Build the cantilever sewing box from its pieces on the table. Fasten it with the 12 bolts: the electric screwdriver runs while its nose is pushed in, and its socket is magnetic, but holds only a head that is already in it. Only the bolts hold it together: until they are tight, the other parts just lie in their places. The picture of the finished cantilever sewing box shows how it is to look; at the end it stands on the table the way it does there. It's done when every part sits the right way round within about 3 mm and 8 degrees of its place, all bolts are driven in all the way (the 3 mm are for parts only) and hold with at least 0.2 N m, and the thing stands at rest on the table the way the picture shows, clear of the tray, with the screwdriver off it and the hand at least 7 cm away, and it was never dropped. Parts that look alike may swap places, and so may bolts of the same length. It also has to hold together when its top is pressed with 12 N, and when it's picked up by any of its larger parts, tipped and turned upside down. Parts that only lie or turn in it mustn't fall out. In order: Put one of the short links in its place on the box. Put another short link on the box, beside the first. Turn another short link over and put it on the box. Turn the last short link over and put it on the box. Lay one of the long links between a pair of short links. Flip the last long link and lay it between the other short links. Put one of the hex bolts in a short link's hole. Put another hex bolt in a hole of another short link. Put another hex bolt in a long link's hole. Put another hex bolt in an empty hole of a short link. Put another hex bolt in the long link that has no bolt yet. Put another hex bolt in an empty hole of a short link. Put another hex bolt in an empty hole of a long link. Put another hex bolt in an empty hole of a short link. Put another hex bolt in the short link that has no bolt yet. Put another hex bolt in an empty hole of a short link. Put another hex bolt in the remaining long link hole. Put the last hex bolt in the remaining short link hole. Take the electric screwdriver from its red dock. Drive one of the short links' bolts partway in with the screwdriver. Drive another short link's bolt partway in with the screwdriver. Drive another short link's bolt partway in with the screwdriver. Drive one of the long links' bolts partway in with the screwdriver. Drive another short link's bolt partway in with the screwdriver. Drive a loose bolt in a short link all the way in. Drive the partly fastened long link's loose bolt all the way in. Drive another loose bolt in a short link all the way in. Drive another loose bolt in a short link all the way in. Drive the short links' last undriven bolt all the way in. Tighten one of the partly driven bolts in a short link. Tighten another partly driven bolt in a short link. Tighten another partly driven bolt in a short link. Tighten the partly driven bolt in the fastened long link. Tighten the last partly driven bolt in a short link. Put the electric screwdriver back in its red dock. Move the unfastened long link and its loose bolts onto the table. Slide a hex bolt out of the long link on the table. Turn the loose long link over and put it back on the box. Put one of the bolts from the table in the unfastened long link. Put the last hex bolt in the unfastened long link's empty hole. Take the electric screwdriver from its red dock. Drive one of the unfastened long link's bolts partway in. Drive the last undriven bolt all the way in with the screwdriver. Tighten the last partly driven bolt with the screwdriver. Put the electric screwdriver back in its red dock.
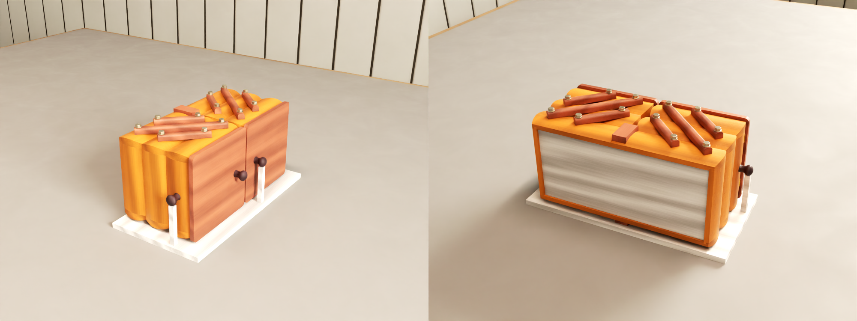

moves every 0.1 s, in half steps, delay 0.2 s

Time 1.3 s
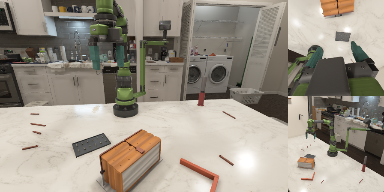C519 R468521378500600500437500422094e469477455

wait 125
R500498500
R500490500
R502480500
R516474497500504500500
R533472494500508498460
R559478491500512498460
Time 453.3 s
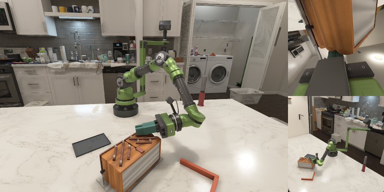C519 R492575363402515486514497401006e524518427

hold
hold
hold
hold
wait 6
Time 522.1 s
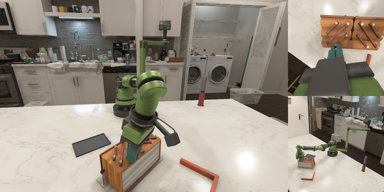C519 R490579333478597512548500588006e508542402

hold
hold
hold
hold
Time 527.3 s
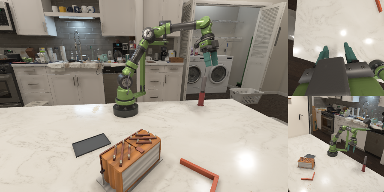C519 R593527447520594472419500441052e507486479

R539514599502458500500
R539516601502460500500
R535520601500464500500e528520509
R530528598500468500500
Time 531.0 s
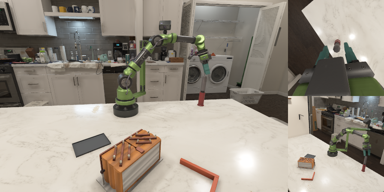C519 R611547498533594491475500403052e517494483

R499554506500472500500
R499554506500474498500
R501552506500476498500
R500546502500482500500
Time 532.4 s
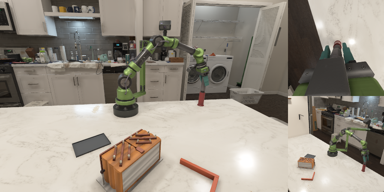C519 R611567499535594501506499400036e519494478

R500500500500500500490
R500500500500500500490
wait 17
R500486500
R500468500
R500448500
R498442500
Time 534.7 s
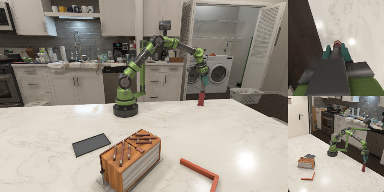C519 R611566499534594501505499400033e518494478

R500438502
R500436502
R500434500
R502434500
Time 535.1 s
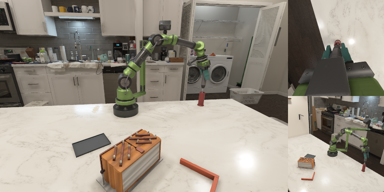C519 R611553500534594501506499400033e516493478

R497440484
R490450459
R481460432
R474470415
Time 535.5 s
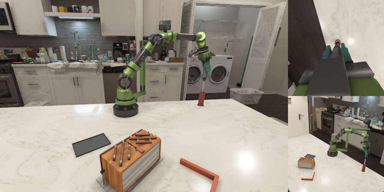C519 R611539497535594501506499400033e515491477

R470476406
R466480403
R462484403
R460486406
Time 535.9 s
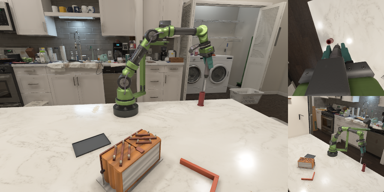C519 R605533478535594502506499400033e506485469

R459488408
R455490411
R451490409
R448490408
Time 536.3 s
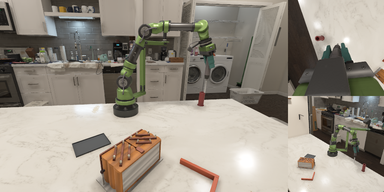C519 R596531458535594501506499400033e497481464

R447490410
R444490415
R442490417
R440492418
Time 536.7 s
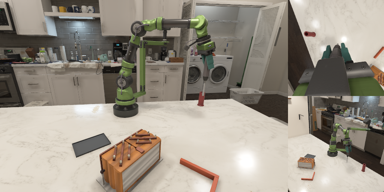C519 R586529440535594502506500400033e491479461

R438494418
R438494416
R436494418
R432496419
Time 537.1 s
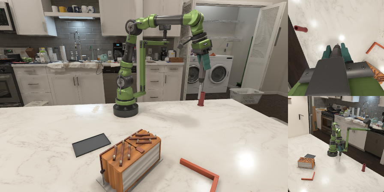C519 R571527420535594501506499400033e484478459

R431496423
R431496425
R428496428
R424496429
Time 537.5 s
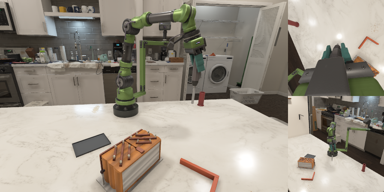C519 R556527402535594502506499400033e482478456

R424498431
R422498433
R423498435
R422502439
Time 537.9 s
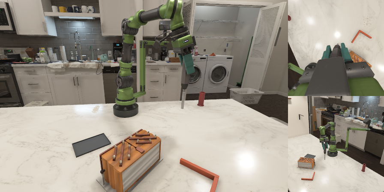C519 R540526387535594502506500400033e480478452

R420504442
R418508442498500502500
R423512447
R433516457
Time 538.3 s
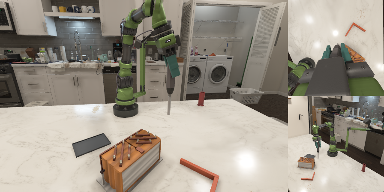C519 R524527375535594501506499400033e480479448

R452518470
R472520481
R488518490
R495516497
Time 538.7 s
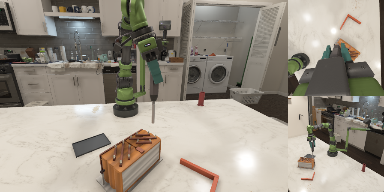C519 R510530366534594501506499400033e479481442

R500510500
hold
hold
hold
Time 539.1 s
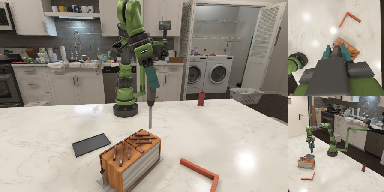C519 R508534364534594501506499400033e479481441

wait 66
R500498500500502500500
R496500501500510498500
R492502501499520496500
R487504505497530492500
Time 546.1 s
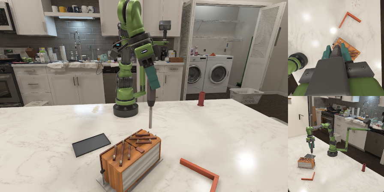C519 R509534364534594500504499400033e479481442

R483504507496538491500
R485506507497536492500
R487506505497530494500
R492504503497520496500
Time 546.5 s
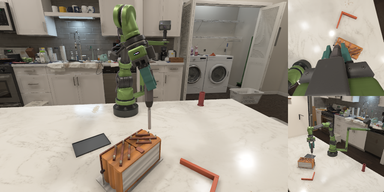C519 R506535365538592491484497401033e476479448

R496502501498512498500
R498504500
hold
R500502500
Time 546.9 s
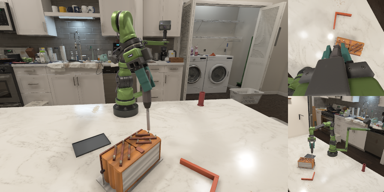C519 R504537366538591482467496406033e474477453

R500502500
R500504500
hold
hold
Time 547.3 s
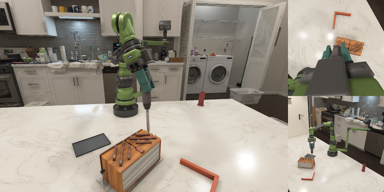C519 R504537366538591482467496406033e474477453

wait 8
R498502500
R498504500
R500508500
R502512498
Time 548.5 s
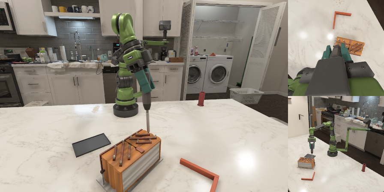C519 R504538366538591482467496406033e474477453

R502512498502500502500
R503510495503500504500
R507510493505500505500
R510508490507500507500
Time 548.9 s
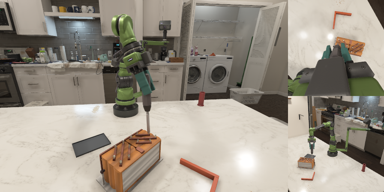C519 R504539365539591483467496406033e474478452

R510504490505500507500
R511502492505500507500
R509500494505500505500
R504500497
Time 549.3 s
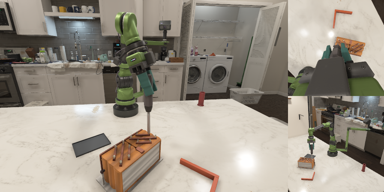C519 R506539363534593487467499406033e477479447

hold
hold
hold
hold
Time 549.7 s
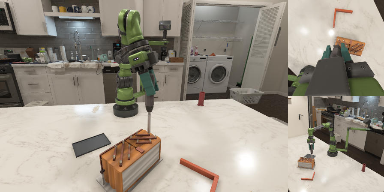C519 R507539363533594489467500406033e478479446

hold
hold
hold
hold
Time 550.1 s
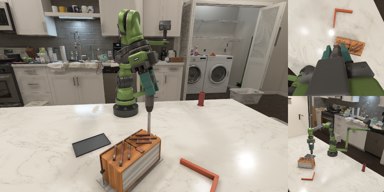C519 R507539363533594489467500406033e478479446

hold
hold
hold
hold
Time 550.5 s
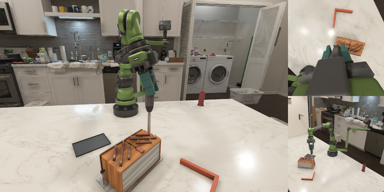C519 R507539363533594489467500406033e478479446

R500502502
R498502502
hold
R498502500
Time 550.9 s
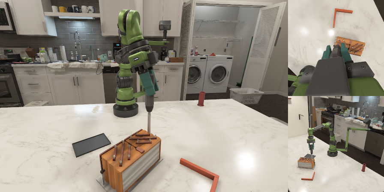C519 R507539363533594488467500406033e478479447

R498502498
R499502496
R504502497
hold
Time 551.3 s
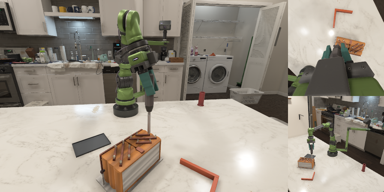C519 R507539363533594489467500406033e478479446

R503502504
R499502504
R496502503
R496504501
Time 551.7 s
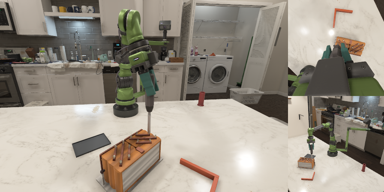C519 R507539363532594489467500406033e478479446

R500508498
R502510498
R502510500
R500510500
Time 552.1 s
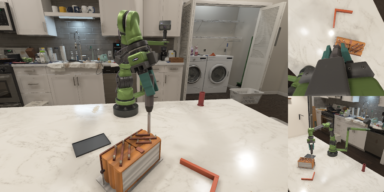C519 R507540363533594489467500406033e478479446

hold
R500508500
R498510500
hold
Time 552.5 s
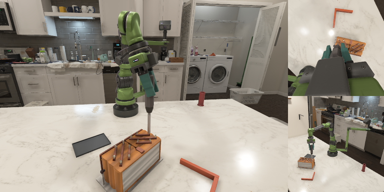C519 R507540363533594489467500406033e478479446

R498508498
R500508498
R500508500
hold
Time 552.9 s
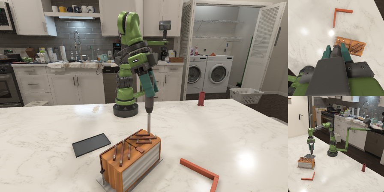C519 R507540363533594489467500406033e478479446

R500508500
hold
R500508500
hold
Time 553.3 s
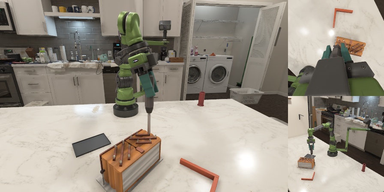C519 R507540363533594489467500406033e478479446

R500508500
hold
hold
R500504500
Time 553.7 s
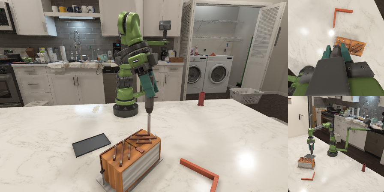C519 R507540363533594489467500406033e478479446

R500500500
R498502498502500500500
R497504496504500497500
R501504496504500501500
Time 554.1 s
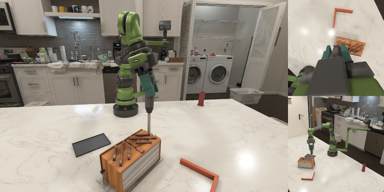C519 R507540363533594489467500406033e478479446

R510504500501500506500
R507504507497500507500
R502504510494500501500
R493504507495500497500
